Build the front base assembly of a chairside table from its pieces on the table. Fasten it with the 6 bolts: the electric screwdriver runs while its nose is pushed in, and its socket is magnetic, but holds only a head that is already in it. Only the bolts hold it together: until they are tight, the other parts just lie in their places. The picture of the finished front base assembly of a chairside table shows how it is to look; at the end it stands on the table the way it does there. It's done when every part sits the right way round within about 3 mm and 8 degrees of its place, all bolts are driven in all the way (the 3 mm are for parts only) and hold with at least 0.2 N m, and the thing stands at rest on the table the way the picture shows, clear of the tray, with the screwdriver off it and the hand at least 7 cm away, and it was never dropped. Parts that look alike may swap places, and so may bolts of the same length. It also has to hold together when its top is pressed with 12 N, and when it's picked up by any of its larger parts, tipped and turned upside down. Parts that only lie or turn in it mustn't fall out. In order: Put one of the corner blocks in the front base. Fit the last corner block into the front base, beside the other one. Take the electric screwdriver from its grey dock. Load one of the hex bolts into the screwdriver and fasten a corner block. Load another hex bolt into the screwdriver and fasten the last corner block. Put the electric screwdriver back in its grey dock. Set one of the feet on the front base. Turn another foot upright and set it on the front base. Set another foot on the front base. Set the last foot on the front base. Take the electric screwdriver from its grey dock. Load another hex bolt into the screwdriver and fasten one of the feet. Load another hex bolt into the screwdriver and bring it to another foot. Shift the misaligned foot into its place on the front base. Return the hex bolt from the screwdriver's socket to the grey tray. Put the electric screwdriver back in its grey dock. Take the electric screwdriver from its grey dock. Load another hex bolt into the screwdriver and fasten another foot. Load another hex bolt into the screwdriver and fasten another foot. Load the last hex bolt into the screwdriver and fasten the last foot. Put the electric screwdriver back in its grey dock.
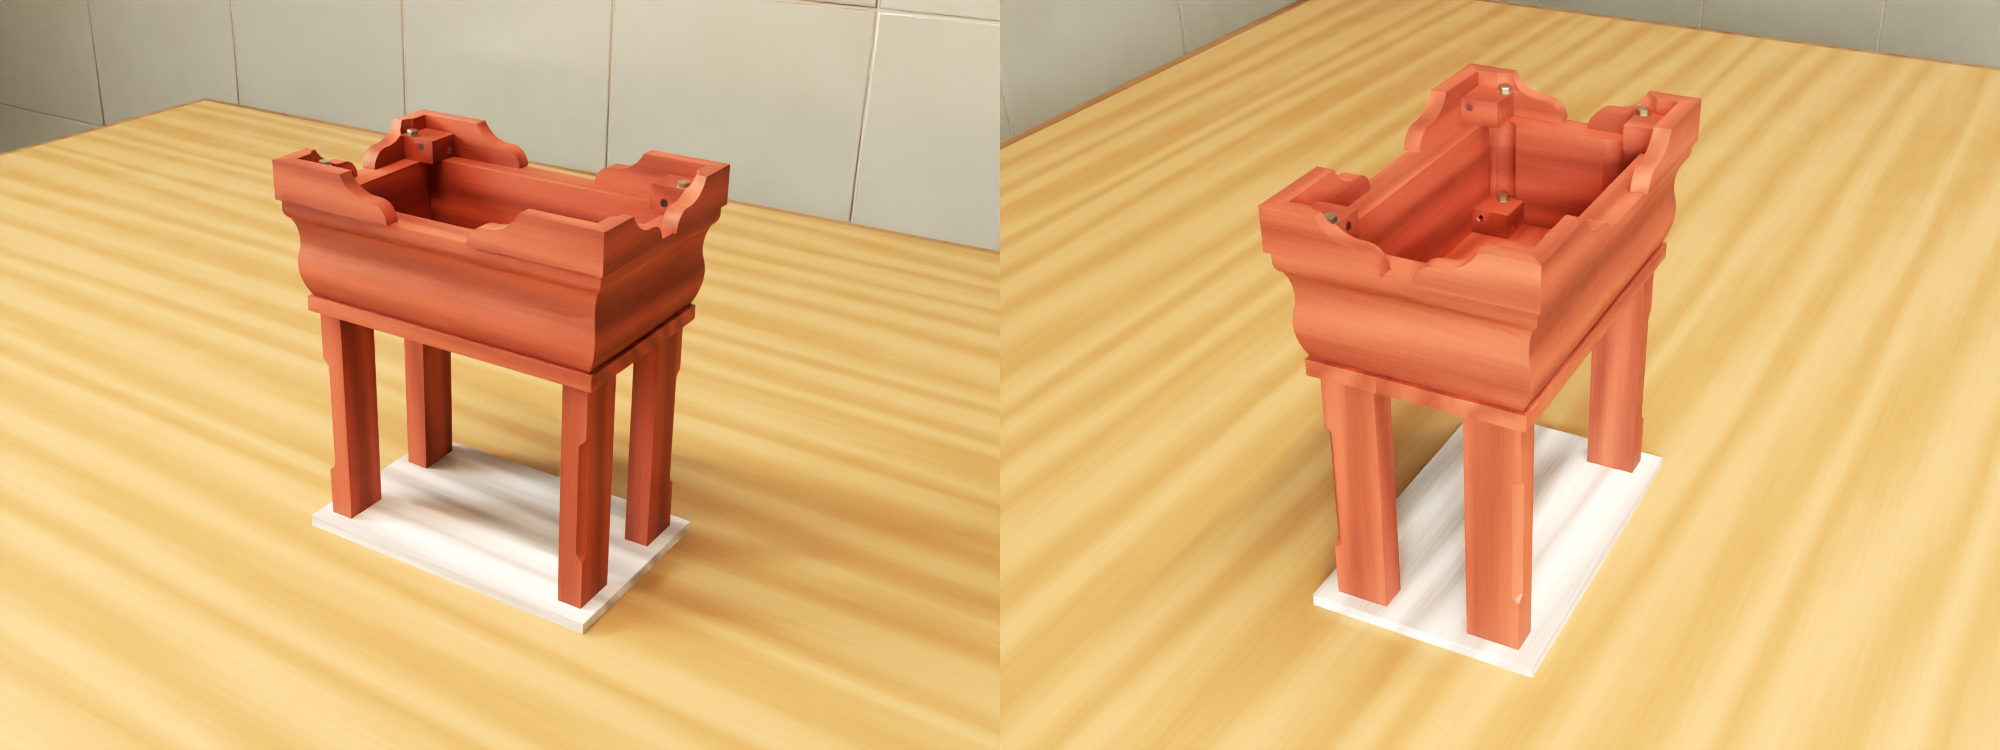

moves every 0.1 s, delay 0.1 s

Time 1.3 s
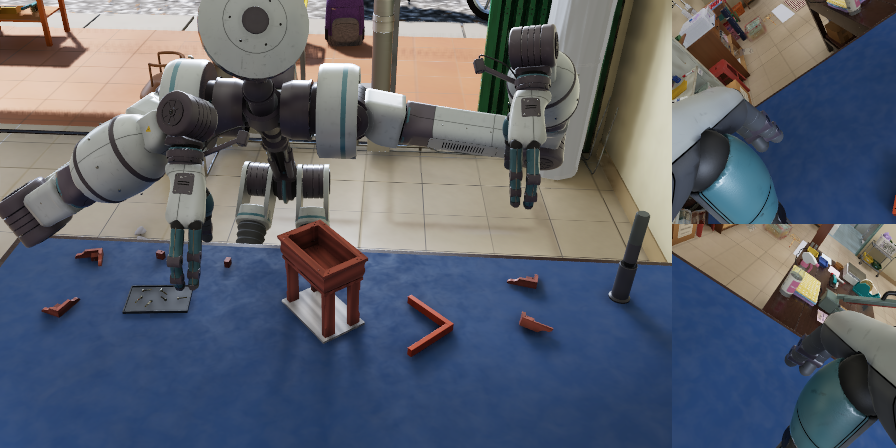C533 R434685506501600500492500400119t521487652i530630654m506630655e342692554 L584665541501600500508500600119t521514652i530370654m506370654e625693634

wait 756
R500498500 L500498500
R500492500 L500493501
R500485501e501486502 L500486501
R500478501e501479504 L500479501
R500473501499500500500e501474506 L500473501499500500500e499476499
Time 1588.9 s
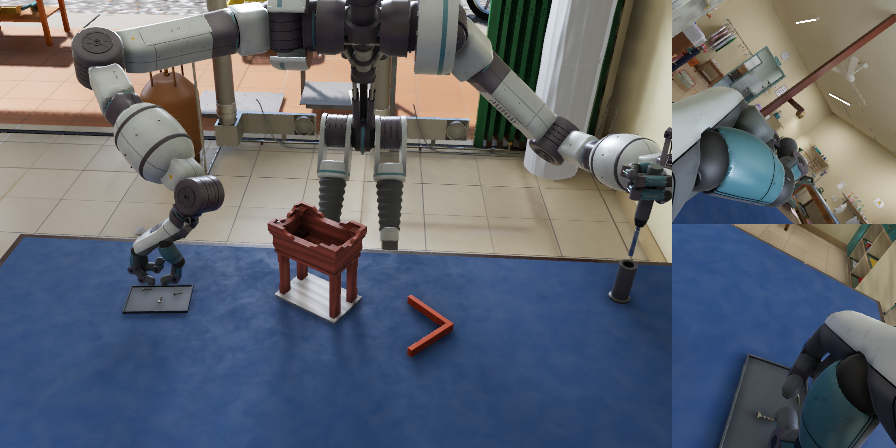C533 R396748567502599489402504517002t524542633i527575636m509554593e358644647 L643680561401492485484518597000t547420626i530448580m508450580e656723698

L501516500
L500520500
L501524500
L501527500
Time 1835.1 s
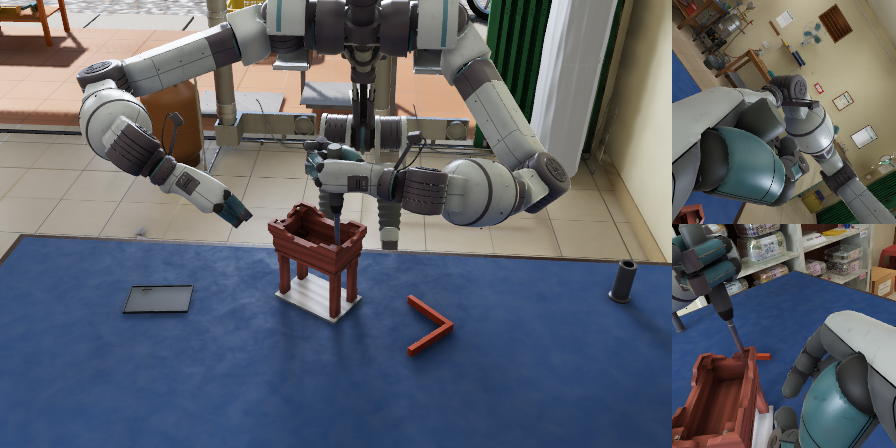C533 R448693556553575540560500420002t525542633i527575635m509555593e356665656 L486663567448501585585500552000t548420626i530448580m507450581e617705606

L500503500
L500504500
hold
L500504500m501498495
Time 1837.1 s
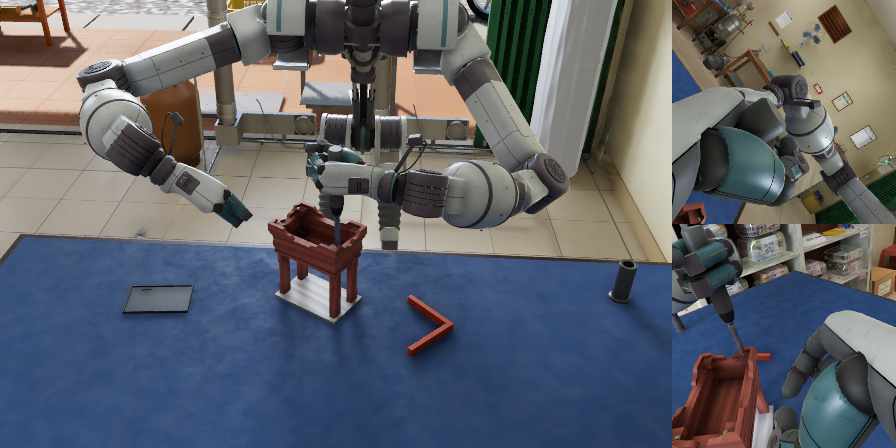C533 R448693556553575540560500420002t525542633i527575635m509555593e356665656 L486665567447501585585500553000t548420626i530448580m507450580e617706606

hold
Lm500498496
hold
hold
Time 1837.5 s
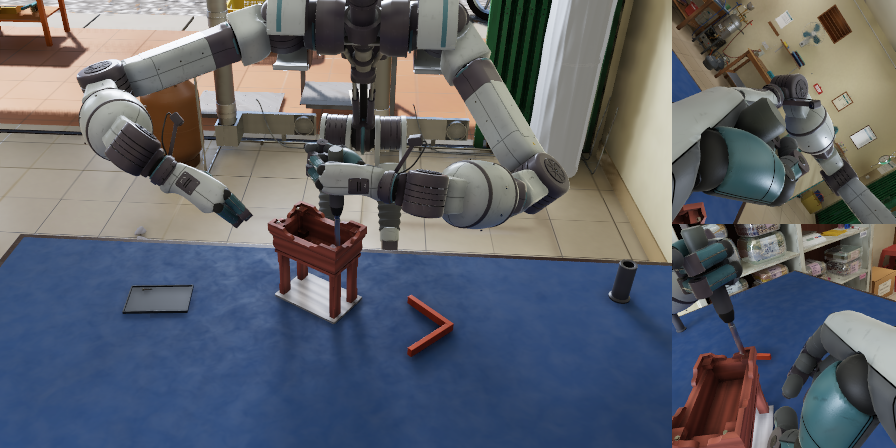C533 R448693556553575540560500420002t525542633i527575635m509555593e356665656 L487665567447501585585501553000t548420626i530448580m507450580e617706606

hold
hold
hold
hold
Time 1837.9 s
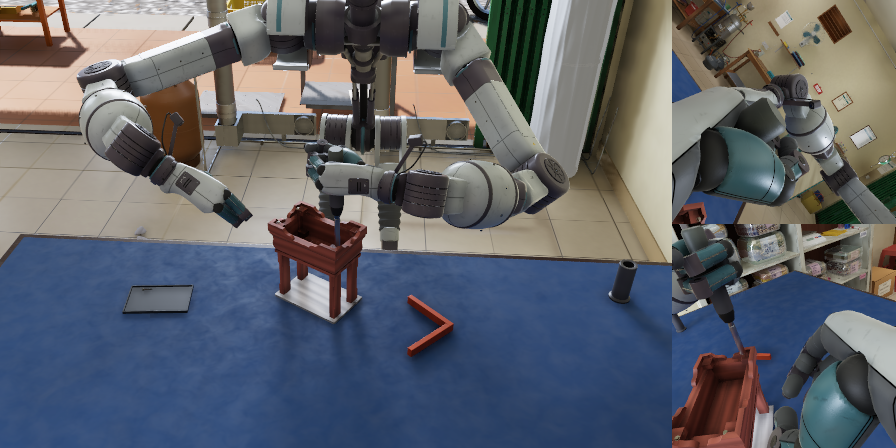C533 R448693556553575540560500420002t525542633i527575635m509555593e356665656 L487665567447501585585501553000t548420626i530448580m507450580e617706606

Lt496493495
hold
hold
Li502495490m501498496
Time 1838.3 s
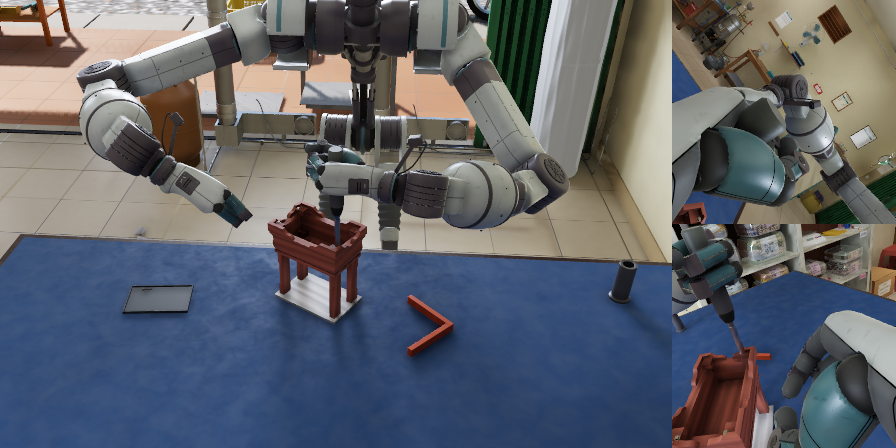C533 R448693556553575540560500420002t525542633i527575635m509555593e356665656 L487665567447501585585501553000t548420626i530448580m507450580e617706606

hold
hold
Li501495490
hold
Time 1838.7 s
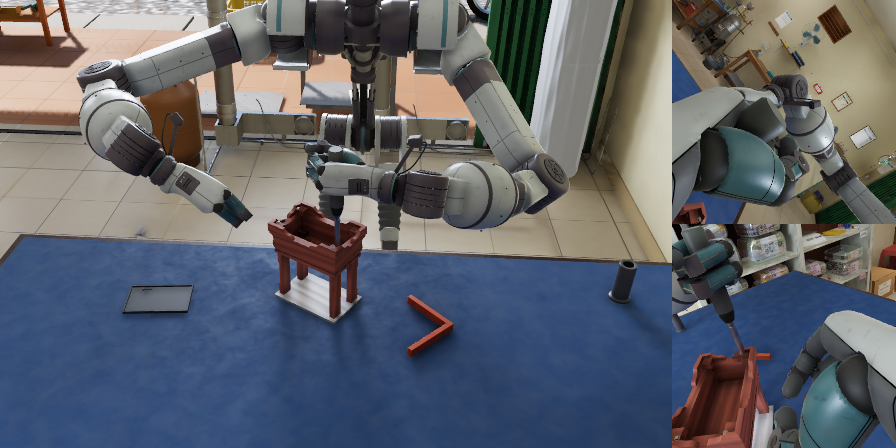C533 R448693556553575540560500420002t525542633i527575635m509555593e356665656 L487665567447501585585501553000t547420626i530448580m508450580e617706606

Lm499498495
hold
hold
hold
hold
hold
Lm500498496
hold
hold
hold
hold
hold
hold
Li501495490
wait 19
Lt495493495
hold
hold
hold
Lt496493495
hold
L500503500
hold
hold
hold
L499503500i501495489
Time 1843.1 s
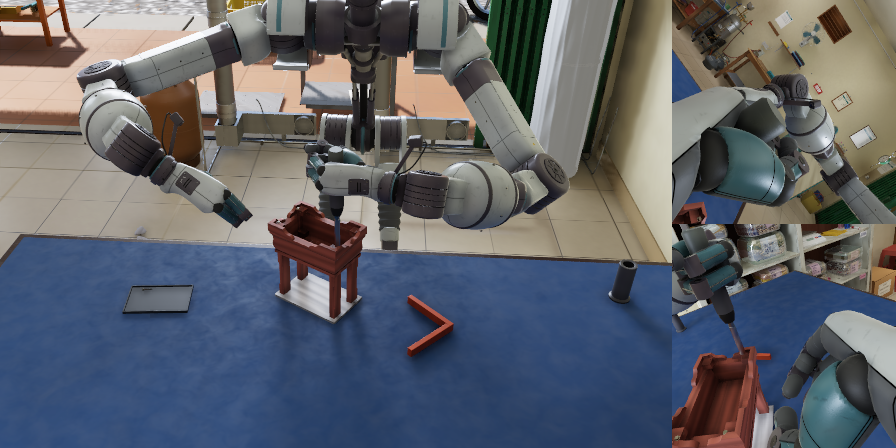C533 R448693556553575540560500420002t525542633i527575635m509555593e356665656 L487665567447501585585501553000t547420626i530448580m508450580e617706606

hold
hold
hold
hold
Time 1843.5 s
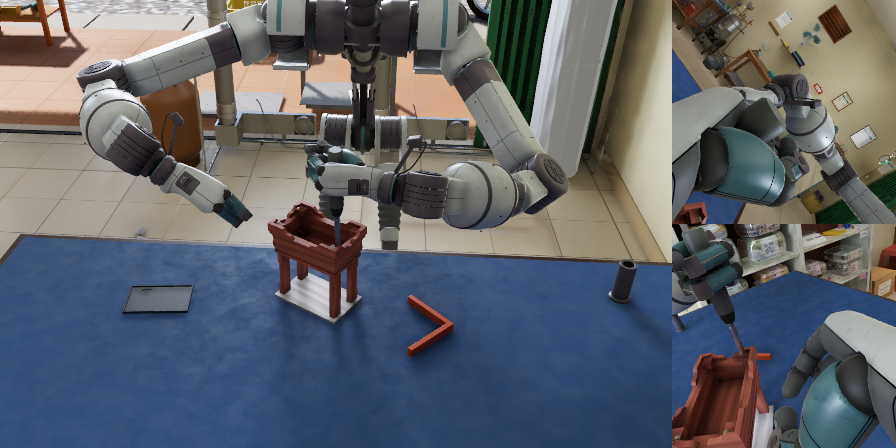C533 R448693556553575540560500420002t525542633i527575635m509555593e356665656 L486665567447501585585500553000t547420626i530448580m508450580e617706606

hold
L500503500
hold
Lt496492494m501498496
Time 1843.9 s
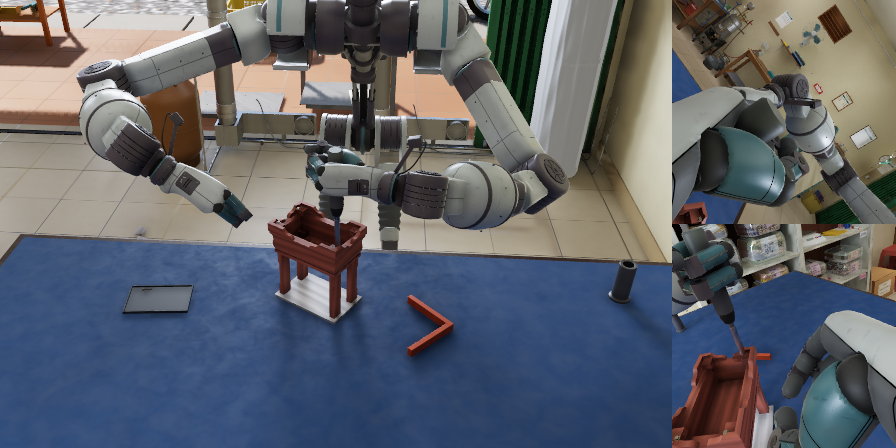C533 R448693556553575540560500420002t525542633i527575635m509555593e356665656 L486665567447501585585500553000t547420626i530448580m508450580e617706606

Li501495490
hold
Lm500498496
hold
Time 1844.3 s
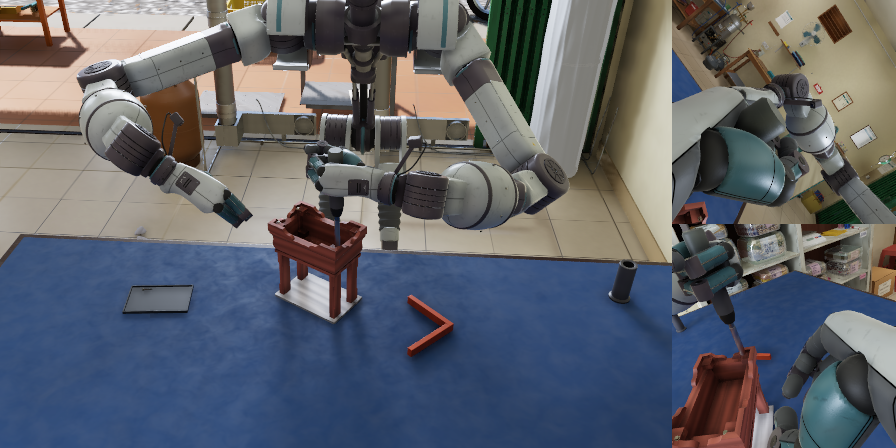C533 R448693556553575540560500420002t525542633i527575635m509555593e356665656 L486665567447501585585501553000t547420626i530448580m508450580e617706606

hold
L500503500
hold
Lm499498495
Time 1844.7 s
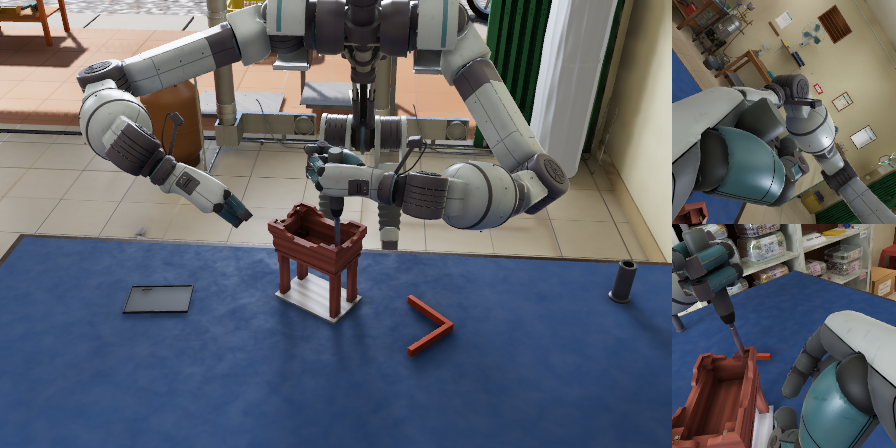C533 R448693556553575540560500420002t525542633i527575635m509555593e356665656 L487666567447501585585501553000t547420626i530447581m508449581e618706607

hold
hold
L500503500
hold
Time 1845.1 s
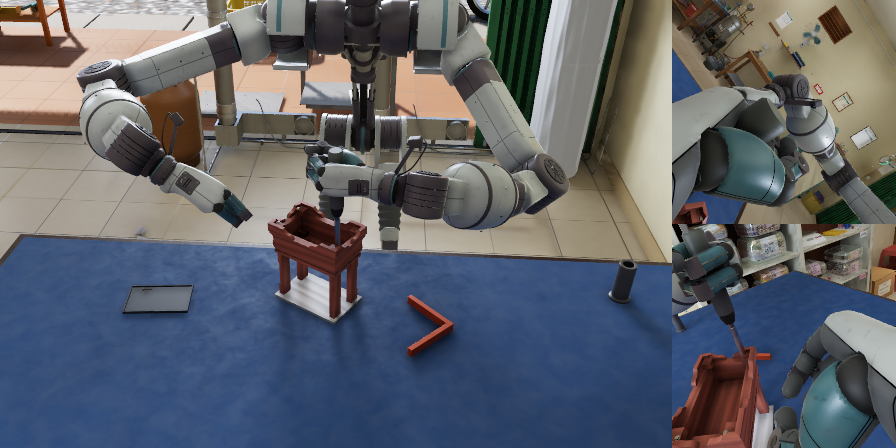C533 R448693556553575540560500420002t525542633i527575635m509555593e356665656 L487666567447501585585501553000t547420626i530448580m507450580e617706606

hold
hold
Lt497492494
Lm500499496
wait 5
Lm500498495
hold
L496504502500500498500
L489505507495500492500e504484492
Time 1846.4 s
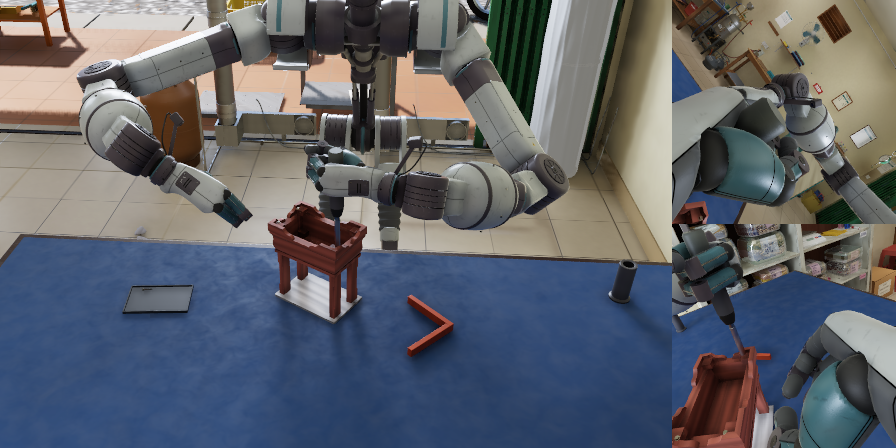C533 R448693556552575540560500420002t525542633i527575635m509555593e356665656 L486666567448502585585500552000t548420625i530448580m508450580e617706606

L484506512491500488500i501495489
L482508513491500488500
L483510512491500488500
L484511512491500488500
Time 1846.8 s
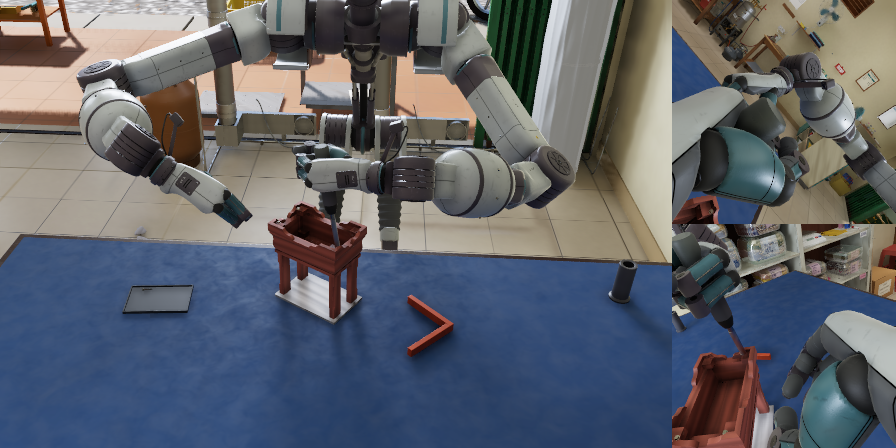C533 R448693556553575540560500420002t525542633i527575635m509555593e356665656 L479670572450521584585493552000t548420625i530448580m508450580e618697601

L484512512491500488500
L484514511491500488500e499477487
L487511508492499490500
L493504505495499494500t496492495
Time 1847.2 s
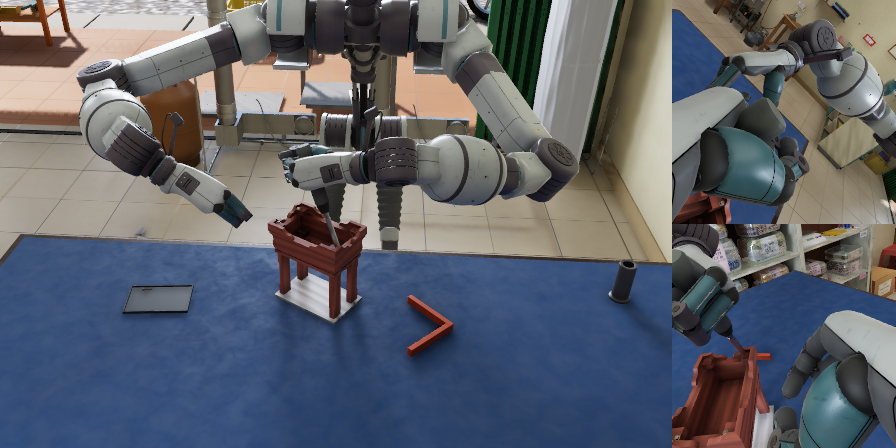C533 R448693556553575540560500420002t525542633i527575635m509555593e356665656 L474676577454537581583486554000t548420625i530448580m508450580e618689597

L497498502
L499494501
L498492502t496492494
L497489503
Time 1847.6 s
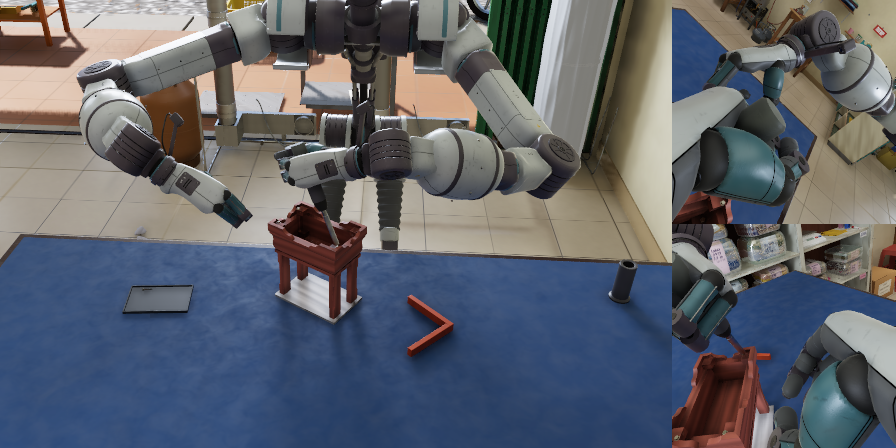C533 R448693556552575540560500420002t525542633i527575635m509555593e356665656 L473675577454539580583485554000t548420626i530448580m508450580e617688596

L497489502m501498496
L498493501
hold
hold
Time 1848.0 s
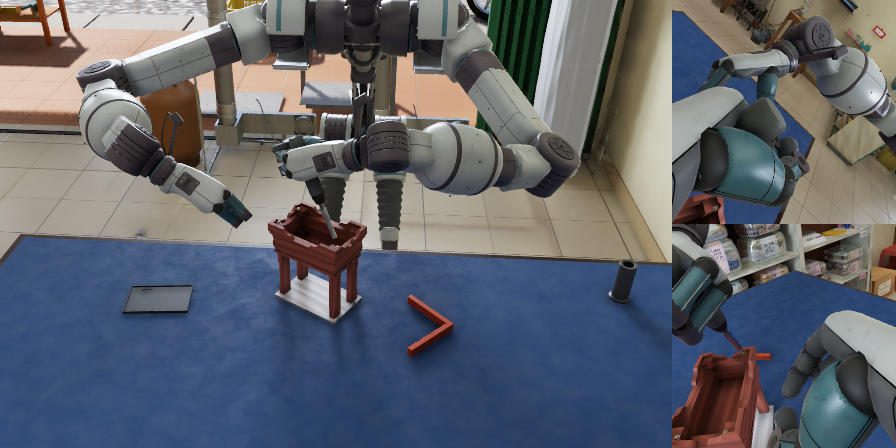C533 R448693556553575540560500420002t525542633i527575635m509555593e356665656 L472672578454539580583485554000t547420626i530448580m508450581e617687595

Lm500498496
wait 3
Lm499498495
hold
hold
Li502495490
hold
hold
Lm500498496
hold
hold
Li501495490
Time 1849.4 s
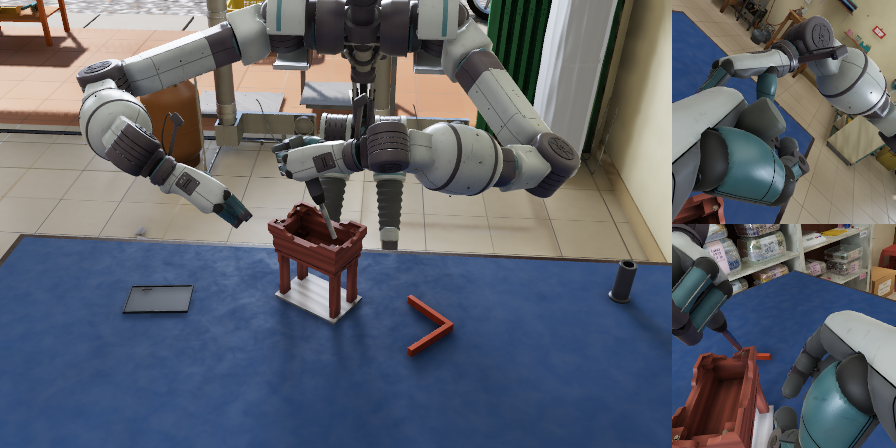C533 R448693556553575540560500420002t525542633i527575635m509555593e356665656 L472672578454539580583485554000t548420626i530448580m508450581e617687595

hold
hold
Lm501498496
hold
hold
Lm500498495
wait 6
Lm499498495
Lt496491494
hold
hold
hold
hold
Lm500498496
hold
hold
hold
hold
Lt496492493m501498496
hold
hold
Lt496492494
hold
Lm500498495
hold
hold
hold
Lm499498495
Li501495490
hold
Lt496492495
hold
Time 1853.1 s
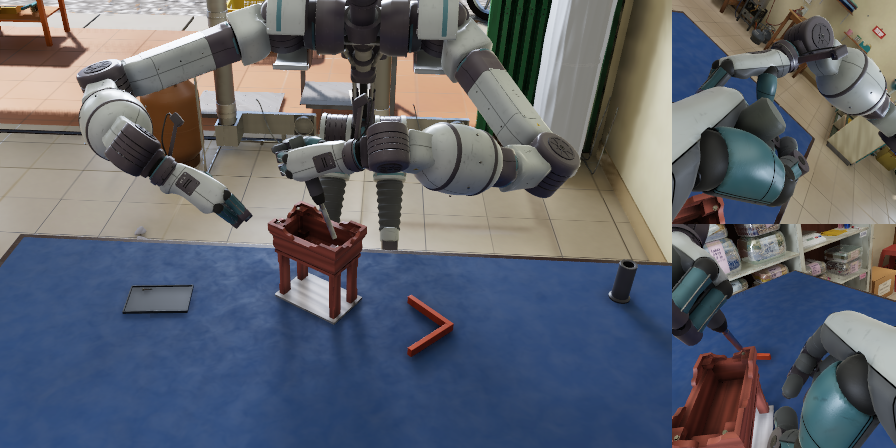C533 R448693556553575540560500420002t525542633i527575635m509555593e356665656 L472672578454539580583485554000t547420626i530448580m507450581e617687595

hold
hold
Lm500497496
hold
hold
hold
Lm501498495
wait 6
Lm500498495
hold
hold
Lm499498496
Lt496492494
hold
hold
hold
hold
hold
Lm500498495
hold
hold
Lm501498496
hold
hold
hold
hold
hold
Lm500498495
hold
hold
hold
hold
Lm499498496
hold
hold
hold
hold
hold
Lm500498495
hold
hold
Lm501498496
hold
hold
hold
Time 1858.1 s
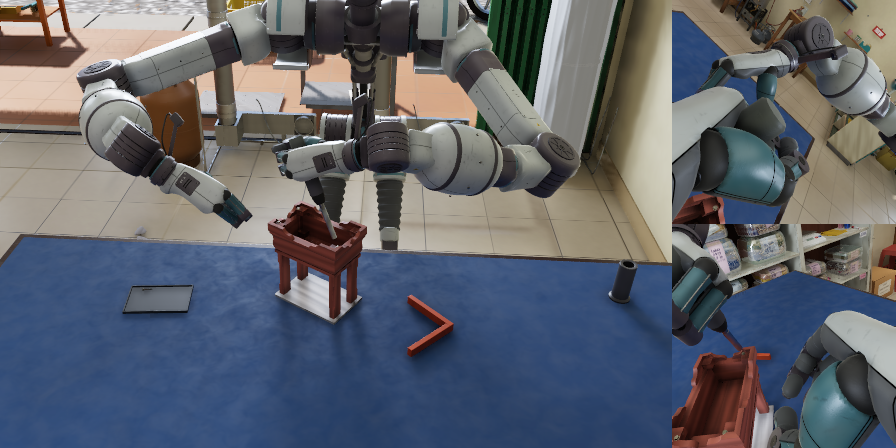C533 R448693556553575540560500420002t525542633i527575635m509555593e356665656 L472672578454539580583485554000t547420626i530448580m508450580e617687595

hold
hold
Lm500498495
hold
hold
hold
hold
Lm499498496
hold
hold
hold
hold
hold
Lm500498495
hold
hold
Lm501498496
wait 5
Lm500498495
hold
Lt496492493
hold
hold
Lm499498496
hold
Lt496492495
hold
hold
hold
Lm500498495
Li502495489
hold
Lm501498496
hold
hold
hold
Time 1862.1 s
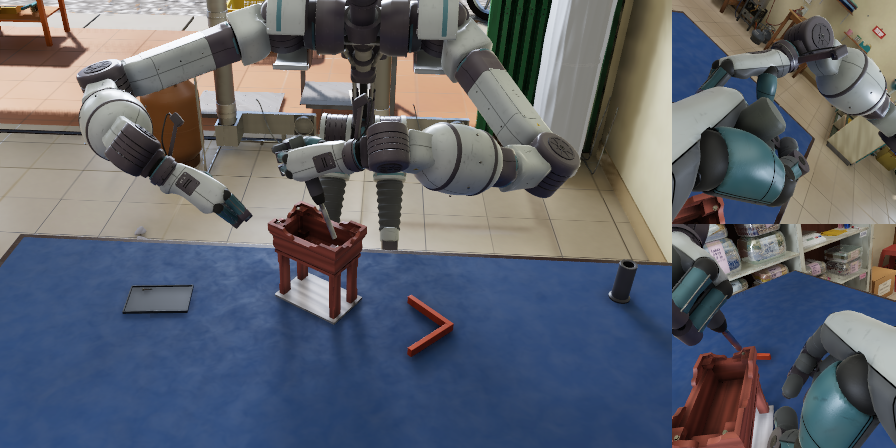C533 R448693556553575540560500420002t525542633i527575635m509555593e356665656 L472672578454539580583485554000t548420626i530448580m508450581e617687595

hold
hold
Li501495490m500498495
hold
Lm499498495
hold
hold
hold
hold
hold
hold
Lm500498496
hold
hold
hold
hold
hold
Lm501498496
hold
hold
Li501495490
hold
Lm500498495
hold
hold
hold
Lm499498495
hold
hold
hold
Lm500498496
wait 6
Lm501498496
hold
hold
hold
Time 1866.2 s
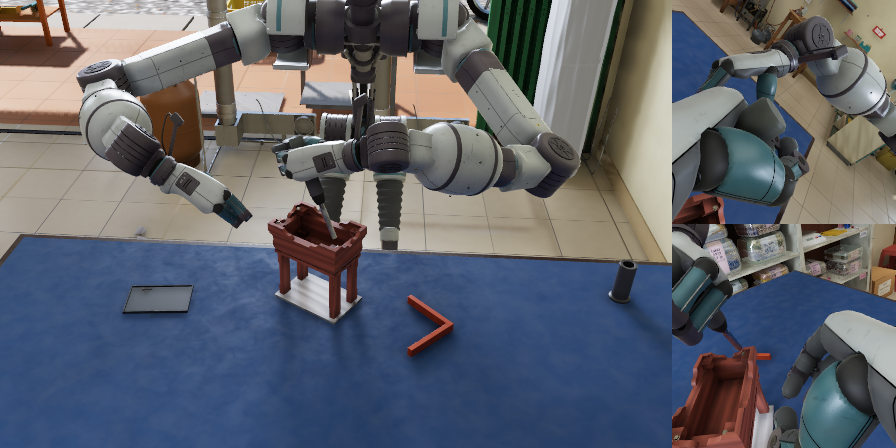C533 R448693556553575540560500420002t525542633i527575635m509555593e356665656 L472672578454539580583485554000t547420626i530448580m508450581e617687595

R499501501500499500500
R492507503496494504500
R484515506492488508500
R478520509489482512500e500496497 Lm500498495
R477522510487477513500 L499499501498501500500
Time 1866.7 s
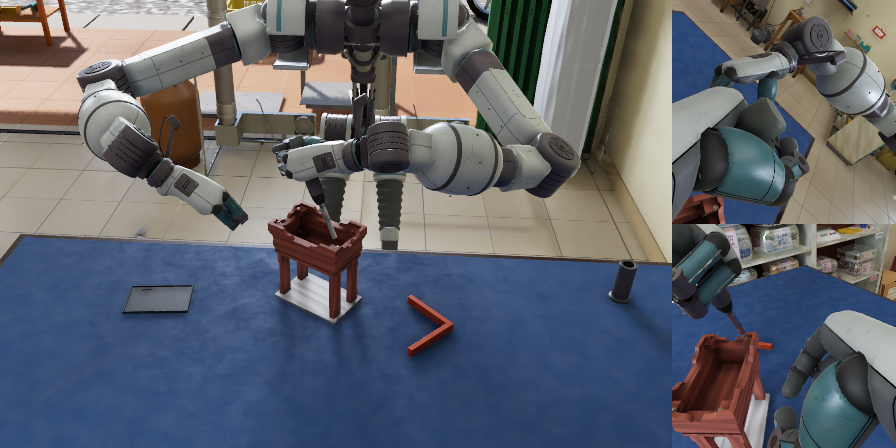C533 R442699558539583539572499430002t525542633i527575635m509555593e356665656 L472672578454539580583485554000t547420626i530448580m508450581e617687595

R479520509486474514500 L492496507495506501500
R481519507487473514500 L483494513492512502500m499498496
R482517506488472513500 L478498517487519505500
R482517506489471512500e505498490 L478504516483523508500e458505487
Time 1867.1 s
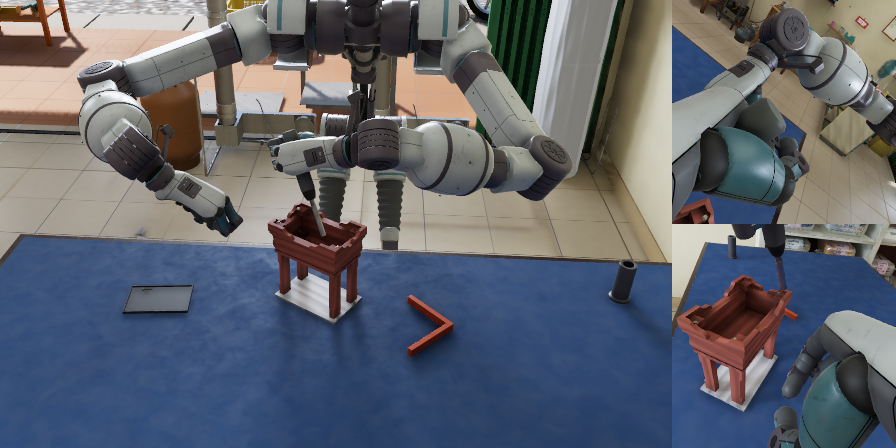C533 R433708561509595531592504460002t525542633i527575635m509555593e358665653 L467671582465545582590494542000t547420626i530448580m507450580e608688591

R483517507490471511500 L479508516482526511500
R485516507491470510500 L481507516483527512500
R485516508492469509500 L482509516484527513500
R485516507493469509500 L482508517485526514500
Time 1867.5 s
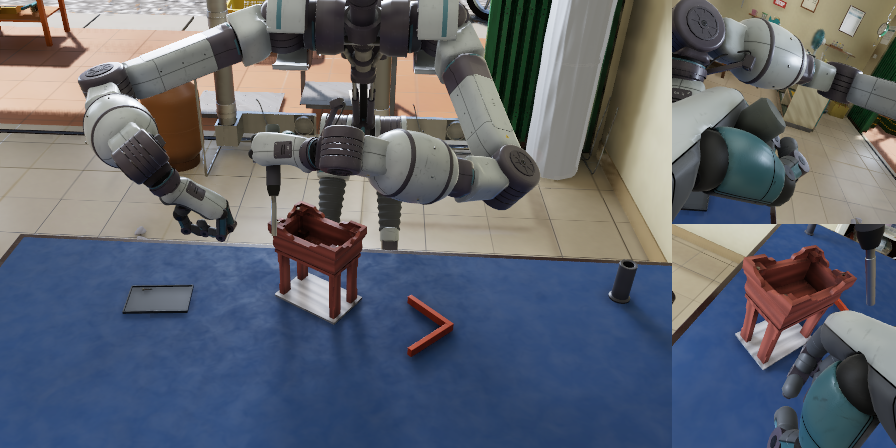C533 R425715564486598516599515500002t525542633i527575635m509555593e359665650 L460675589486560579598517505000t547420626i530448580m507450581e589692588

R484516508494469508500e502498495 L482508517488522513500m500498496e461504497
R484515508495468507500 L484507515491516510500t496491495
R483514508496468506500 L491504509495509505500
R483516508498468505500 Lm501498495
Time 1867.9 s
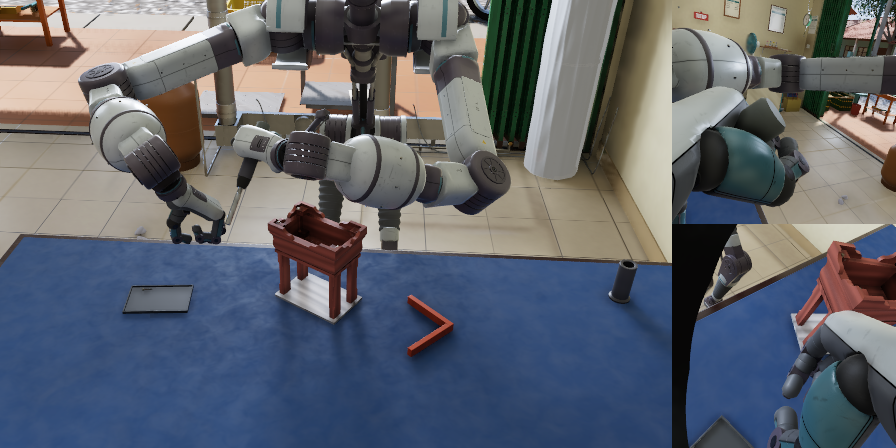C533 R418721566473596498588525540002t525542633i527575635m509555593e360665649 L454679595495567574593530479000t548420627i530448580m507450581e576694588

R483516508500468504500
R483516508501468504500
R482516508502468503500e500499499 Lt495491493
R480516507503468502500
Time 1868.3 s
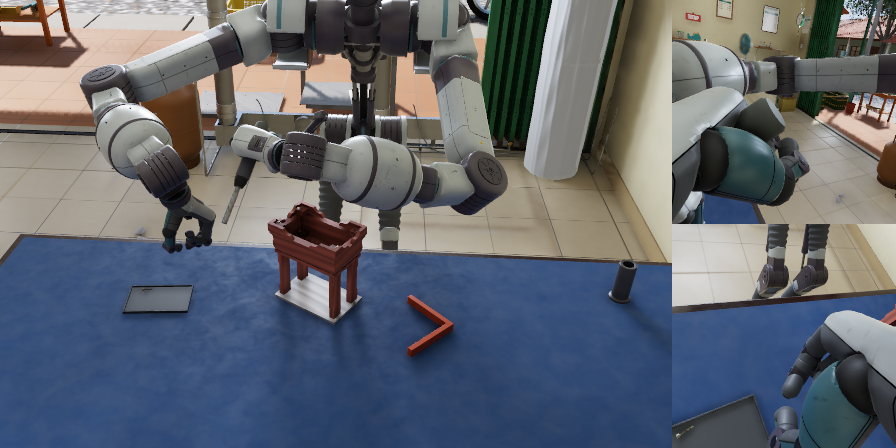C533 R410728569472595486560529575002t525542633i527575635m509555593e360666649 L454679594495567574593530479000t548420627i530448580m508450580e576694588

R479516507504468501500
R479517507505468501500
R478518507507468500500e499494500 Lm500498496
R477519507508468500500e499488498
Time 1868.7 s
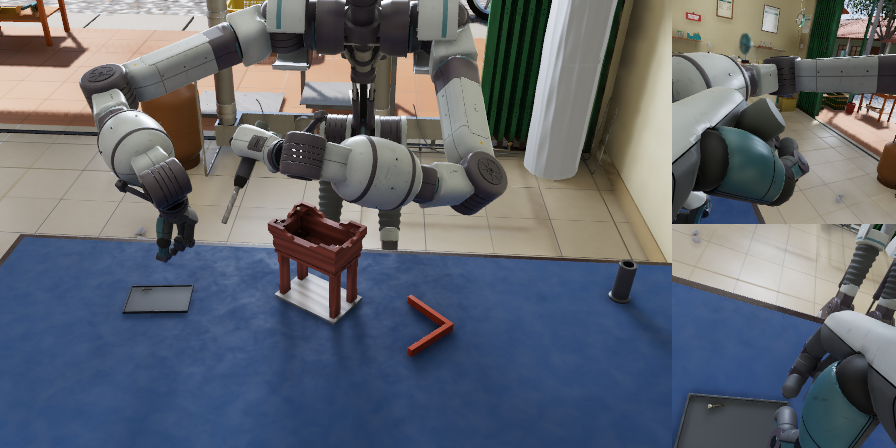C533 R402735571480596481521523595002t525542633i527575635m509555593e360666650 L454679594495567574593530479000t547420626i530448580m508450580e576694588

R476521506509469499500e499486496 L500500500499500501500t496491493
R476525506510470499500e500488495 L500500500
R476526505510474499500e501488493
R479525504509479499500 Lm499498495
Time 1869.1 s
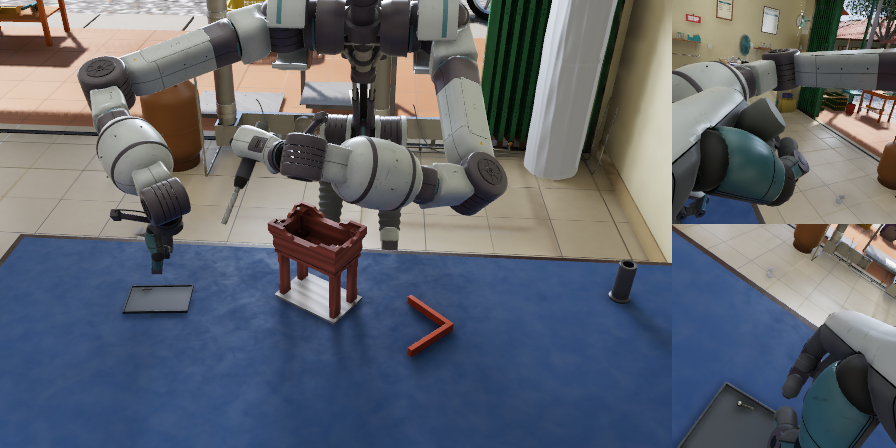C533 R393745574490599488480510597002t525542633i527575635m509555593e359660648 L454679594495567574593530479000t547420626i530448580m508450581e576695588

R486523503506488499500e502500495
R494520502503495500500 Lt496492493
R499512501
Lm500498496
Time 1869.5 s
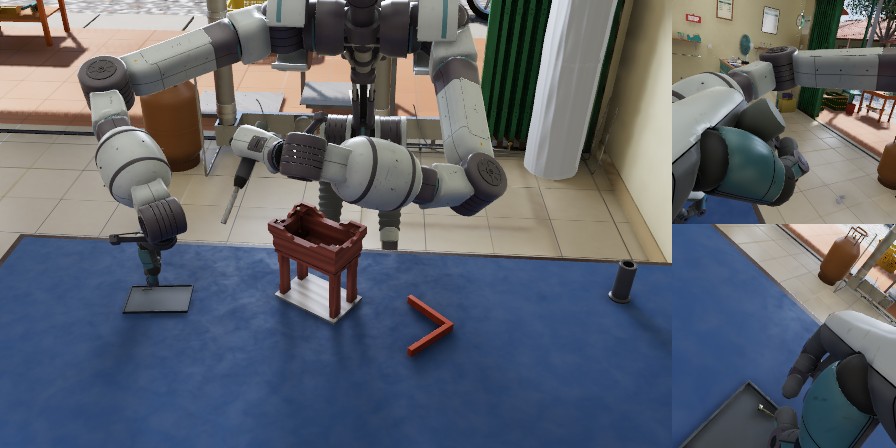C533 R389753575492599493469504595002t525542633i527575635m509555593e360661647 L454679594495567574593530479000t547420625i530448580m507450580e575695588

R500500500499500500500
R500500500
hold
Lt496492494
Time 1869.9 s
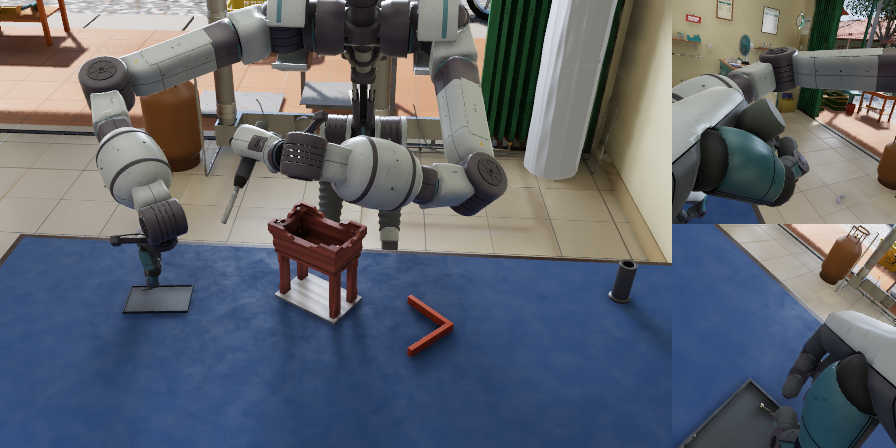C533 R389753575492599492469505595002t525542633i527575635m509555593e360661647 L454679594495567574593530479000t547420625i530448580m507450580e575695588

hold
Lm501498496
hold
hold
hold
hold
hold
hold
Lt496492495m500498496
hold
hold
Lt496492494
Lm499498495
hold
hold
hold
hold
Lm500498496
hold
hold
hold
Lm501498496
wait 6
Lm500498495
hold
hold
hold
R499500500t500501500 Lm499498496
R494503498501499500500
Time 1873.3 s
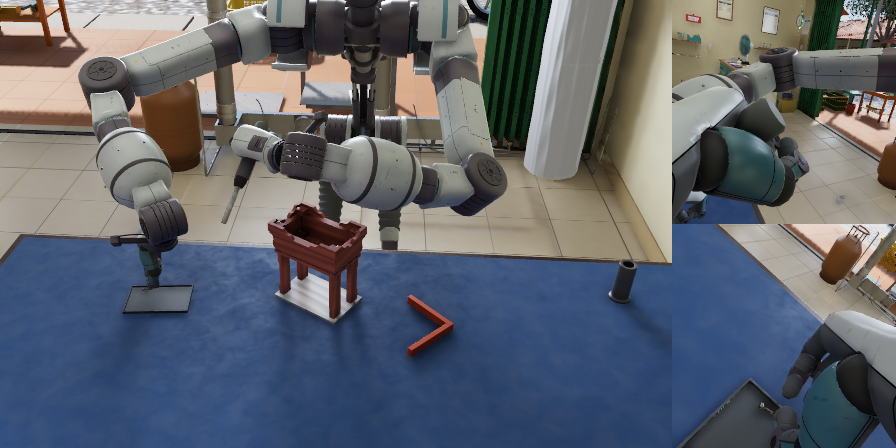C533 R389753575492599492469505595002t525542633i527575635m509555593e360661647 L454679594495567574593530479000t547420626i530448580m508450580e575695588

R488507496t500502499i500498499m500500498 Lt497492494
R487511496502499501500t500504499i501496499m500499496
R491512498t500505498i501495498
R496510499m500500496
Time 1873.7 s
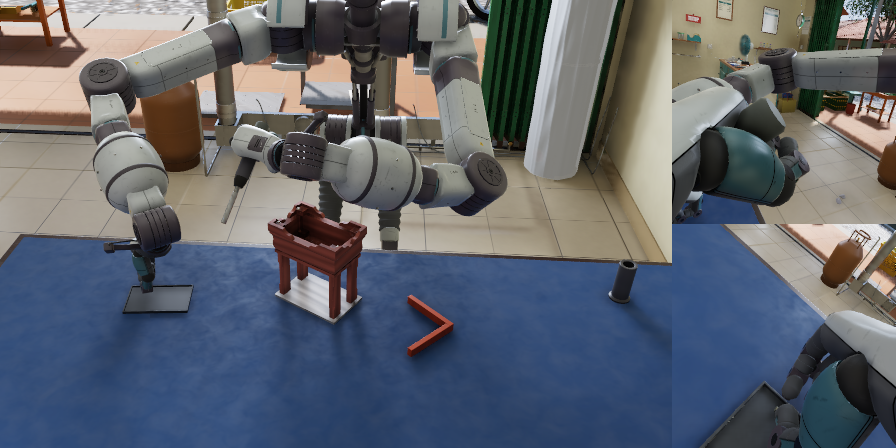C533 R384757574491599494468503595000t525546632i528571634m509554590e361663646 L454679594495567574593530479000t548420626i530448580m507450580e575695588

R498507500t500503499i500497499m500500496 Lm500498496
R500505500t500502500i500498500m500500496
R500505501t500502500m500500496
R500504500t499497503i499503503m500500503 Lm501498496
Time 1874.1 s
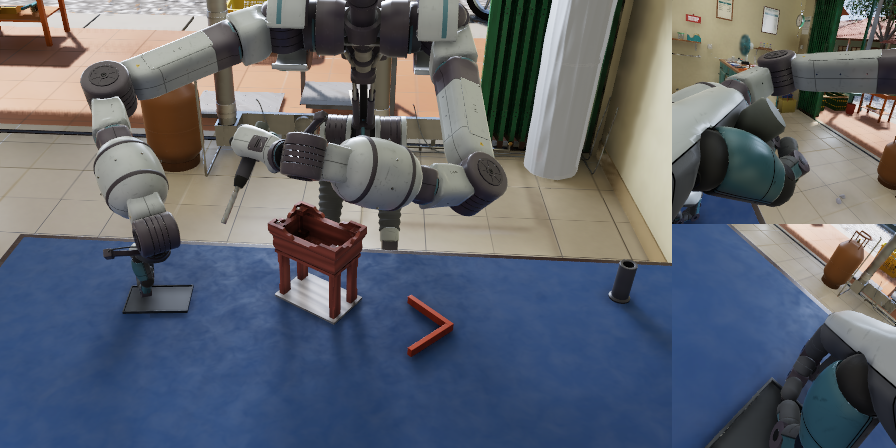C533 R384759574491599494468503595000t525547631i528569633m509554585e361664645 L454679595495567574593530479000t548420626i530448580m507450581e575695588

R500505500t499496502i499504503
Rt500500501i499502503m500500508
Rt501503498i500500501m500501502
R500501500t501505498i500498501m500500497 L499500499500500500500t496492494
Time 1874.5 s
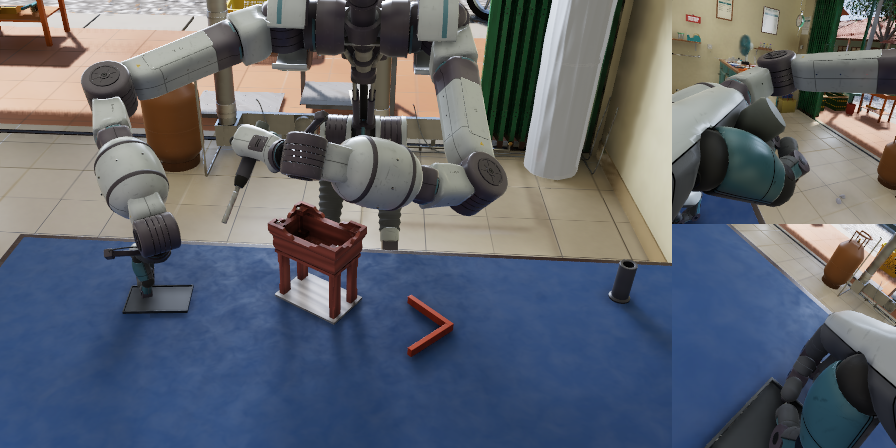C533 R384759574490599494468503595000t524546633i528569633m509554591e361664645 L454679595495567574593530479000t548420626i530448580m508450581e575695588

Rt500505498i500498500m500500496 Lm500498495
R500501499t500505498m500500496
Ri500497499m500500496
Rm500500496
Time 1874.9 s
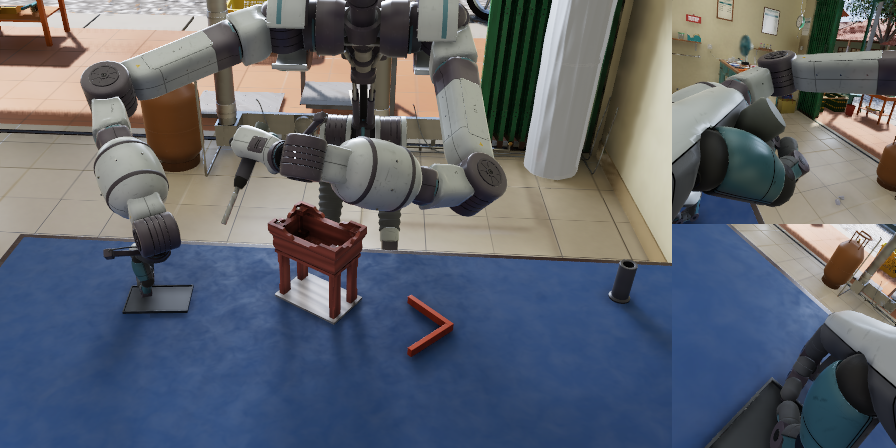C533 R384759574491599494468503595000t524548632i528569633m509554585e361664645 L454679594495567574593531479000t548420626i530448580m508450580e575695588

Rm500500496 L500500500
Rm500500496
hold
R501504500m500501497 Lm499498496
